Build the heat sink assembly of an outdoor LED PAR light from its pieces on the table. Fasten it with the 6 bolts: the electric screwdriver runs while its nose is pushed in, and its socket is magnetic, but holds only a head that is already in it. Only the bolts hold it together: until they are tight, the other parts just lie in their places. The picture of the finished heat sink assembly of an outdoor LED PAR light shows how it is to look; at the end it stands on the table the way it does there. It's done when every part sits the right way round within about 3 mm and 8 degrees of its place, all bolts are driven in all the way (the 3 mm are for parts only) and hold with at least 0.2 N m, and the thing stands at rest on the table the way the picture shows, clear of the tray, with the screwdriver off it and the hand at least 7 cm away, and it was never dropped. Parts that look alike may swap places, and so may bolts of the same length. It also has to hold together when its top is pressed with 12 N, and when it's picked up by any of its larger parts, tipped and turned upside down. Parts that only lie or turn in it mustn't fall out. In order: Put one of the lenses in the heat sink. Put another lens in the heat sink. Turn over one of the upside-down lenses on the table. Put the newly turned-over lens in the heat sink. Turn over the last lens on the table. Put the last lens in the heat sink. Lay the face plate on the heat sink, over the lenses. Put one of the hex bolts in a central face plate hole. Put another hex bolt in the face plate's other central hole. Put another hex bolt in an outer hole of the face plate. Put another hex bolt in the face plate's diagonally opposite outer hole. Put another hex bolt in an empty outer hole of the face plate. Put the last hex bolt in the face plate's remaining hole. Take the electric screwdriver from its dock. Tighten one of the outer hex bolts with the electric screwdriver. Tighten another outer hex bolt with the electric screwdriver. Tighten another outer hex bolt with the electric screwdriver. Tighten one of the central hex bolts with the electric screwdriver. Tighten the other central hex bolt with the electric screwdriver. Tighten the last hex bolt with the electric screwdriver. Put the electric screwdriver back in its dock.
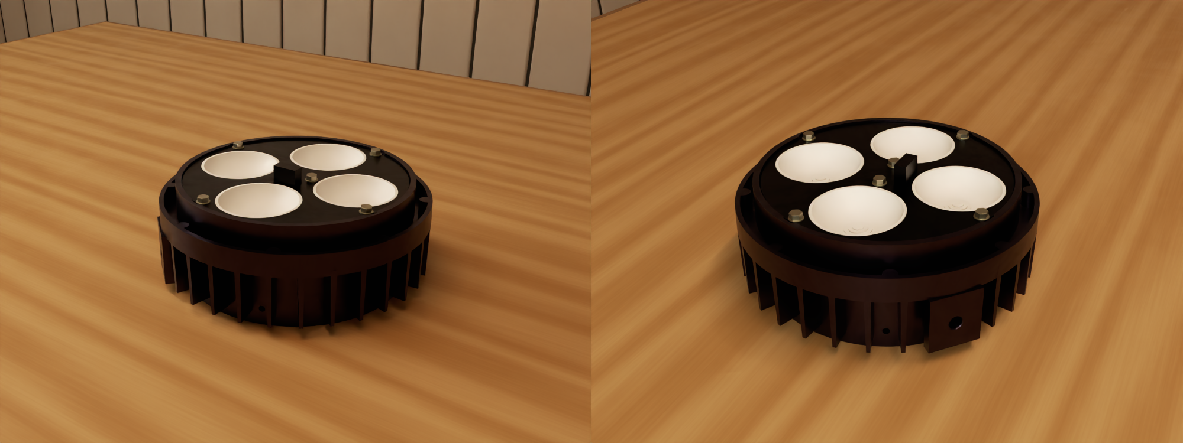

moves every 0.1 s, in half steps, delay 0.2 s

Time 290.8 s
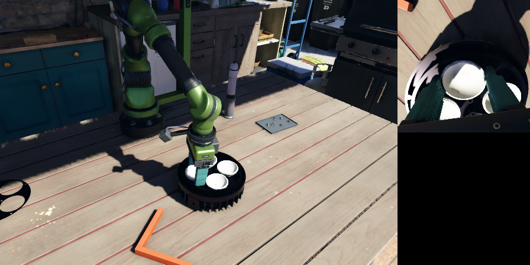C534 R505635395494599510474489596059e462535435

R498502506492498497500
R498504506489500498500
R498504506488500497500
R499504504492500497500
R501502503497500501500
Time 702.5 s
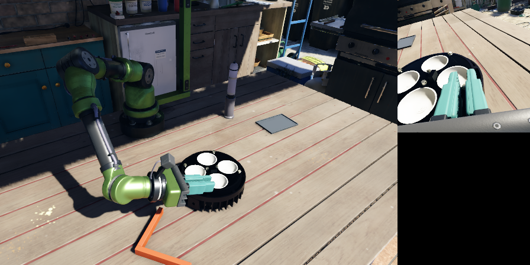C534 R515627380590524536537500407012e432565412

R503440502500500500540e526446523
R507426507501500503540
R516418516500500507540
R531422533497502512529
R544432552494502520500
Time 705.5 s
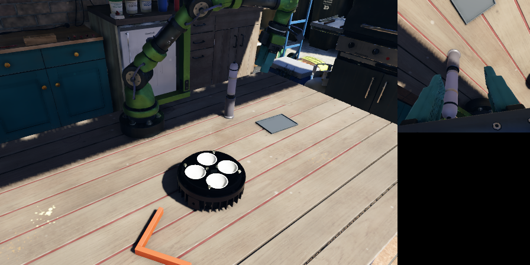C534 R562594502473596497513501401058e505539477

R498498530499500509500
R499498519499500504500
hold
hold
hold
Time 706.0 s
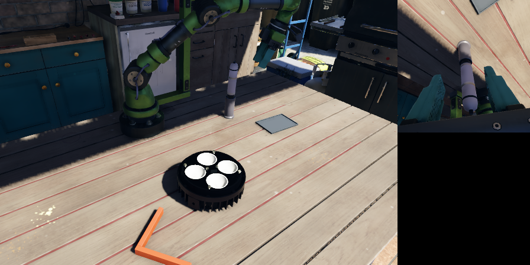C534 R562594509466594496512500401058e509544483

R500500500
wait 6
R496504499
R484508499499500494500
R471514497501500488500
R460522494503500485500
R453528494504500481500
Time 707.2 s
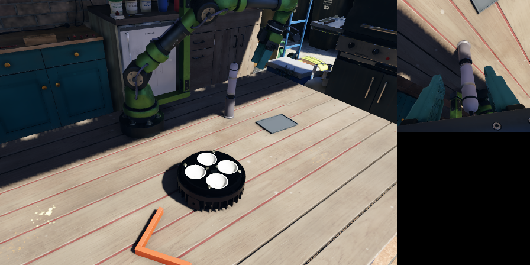C534 R559596509470595496512500401058e505539480

R447530495503500475500e418446475
R446532497504500473500e409448495
R453530497503500475500e406452528
R463526494503500478500e415464539
R472520495501500484500e439478529
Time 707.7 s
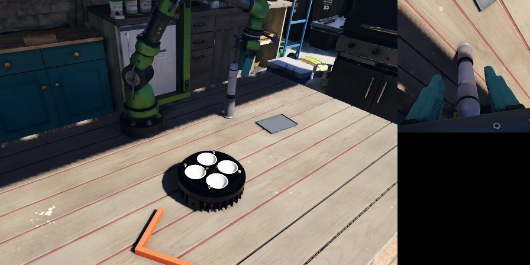C534 R545604507492600499512500401058e482525478

R479516495501500491500
R482514498e480494511
R488510499
hold
hold
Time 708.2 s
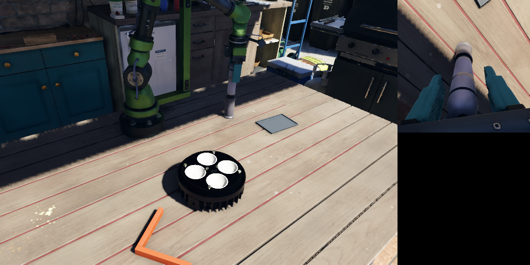C534 R539609507500600500512500401058e471521482

R500500500
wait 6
R500500500500500500460
R500500500500500500460
R500500500500500500460
hold
R500500500500500500460
R501500498500500500468
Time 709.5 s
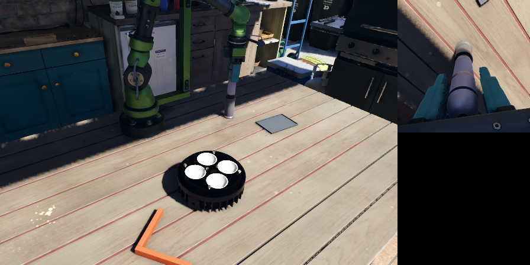C534 R539609507500600500512500401032e471521482

hold
hold
hold
hold
hold
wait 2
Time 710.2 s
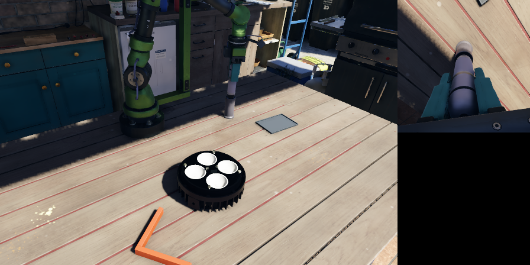C534 R539609506499600501512501401032e472521482

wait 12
R498498499
R499492497
R499486497
R501482498
R502478501
R501474503
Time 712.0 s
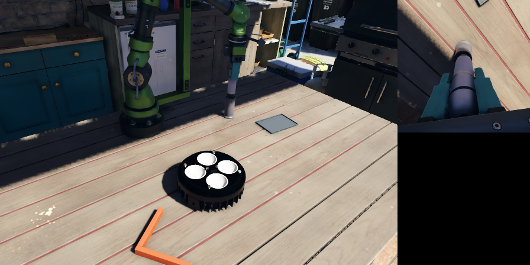C534 R539607506500600500511500401032e471521482

R499472502
R497470501
R498470499502500501500
R500472500
R500474500
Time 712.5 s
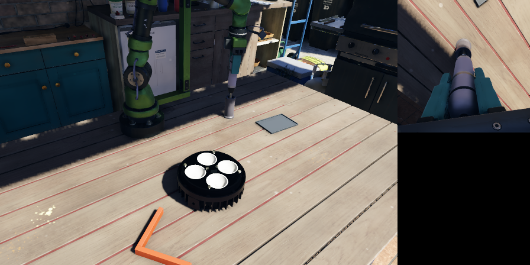C534 R539599506500600501512501401032e468521482

R500472500
R500474500
R502476501
R502478501
R500480500
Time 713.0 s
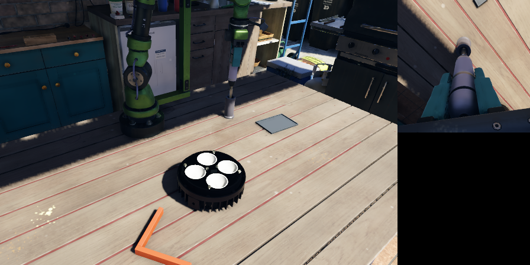C534 R539592506499600501512501401032e467520482

R500478500
R498478499
R498476499
R500476500
R503480495
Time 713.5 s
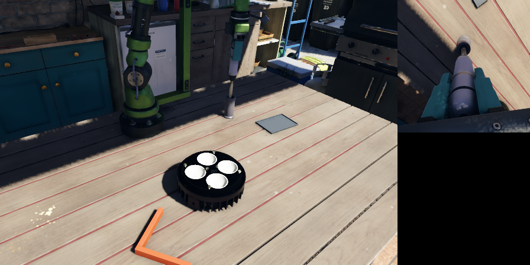C534 R539587506499600501512501401032e465520482

R511484481
R519490462500502500500
R526496448500506500500
R530498431500506500500
R532500418500506500500
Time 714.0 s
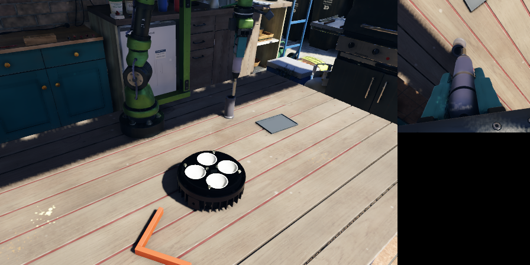C534 R544583497499600501509501400032e467520481

R532500408498508499500
R526502402498508499500
R519500399500506500500
R511498399500506500500
R503498397500506500500
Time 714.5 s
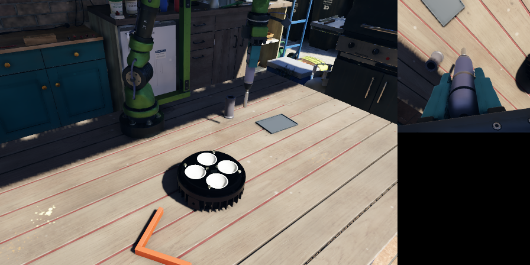C534 R550584473500600501503501400032e473522477

R494498396498508499500
R485500398498508499500
R480500399500506500500
R477500399500506500500
R471498400500506500500
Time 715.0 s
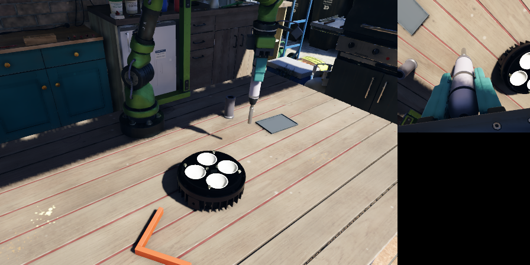C534 R548584444500600501497501400032e475523471

R469498404500506500500
R467498407499508502500
R467498410499508502500
R468500415498506499500
R471502422498504499500
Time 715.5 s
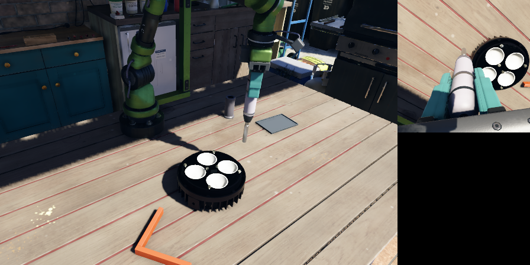C534 R540584418500600501490501400032e477525463

R474504429500504500500
R477506438
R481506453500502500500
R485508468
R491512482500502500500
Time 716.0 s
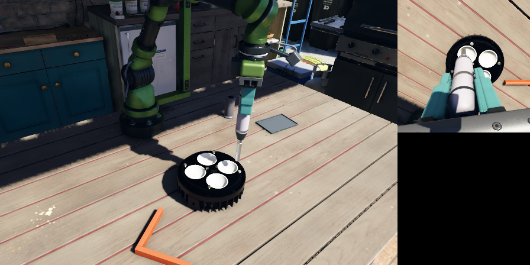C534 R533586399500600501487501401032e480528455

R494510491
R498504496
hold
hold
hold
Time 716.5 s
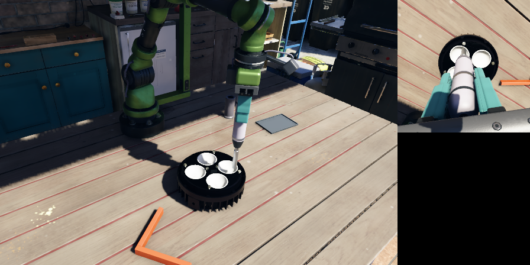C534 R532588396500600501486501401032e480529454

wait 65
R502498497
R506500487503500502500
R509502477506500502500
R512502469510500500500
R514502466513500502500
R514502469517500504500
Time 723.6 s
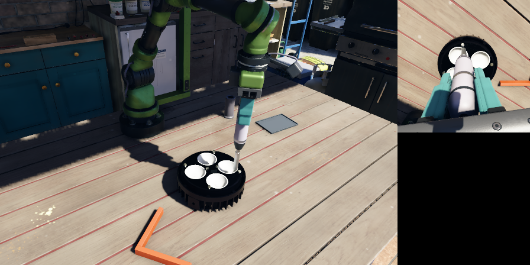C534 R534589392500600506486506401032e484533448

R513502475518500502500
R510502485516500501500
R505502493513500502500
R501504498
R500504500
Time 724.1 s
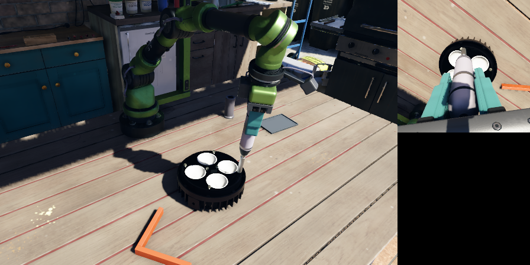C534 R537590386497598520486520403032e492547435

R501502503
R499502504
R499502502
R500504500
R500506500
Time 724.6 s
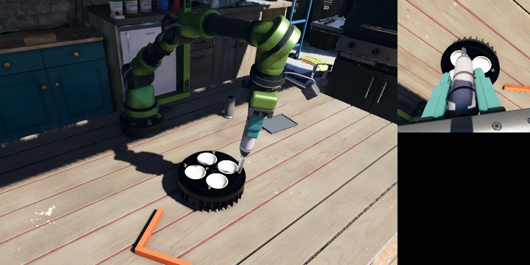C534 R537591387497598522486521403032e491547435

R499506502
R499506502
R499506504
R498504513493500500500
R497502525484500499500
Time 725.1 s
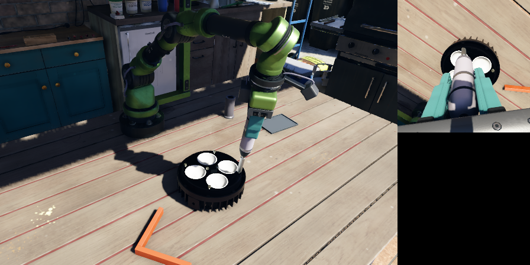C534 R537591387497598522486521403032e491546436

R496502531480500498500
R496502531481500496500
R494504530481500499500
R496502527484500499500
R495506514491500499500
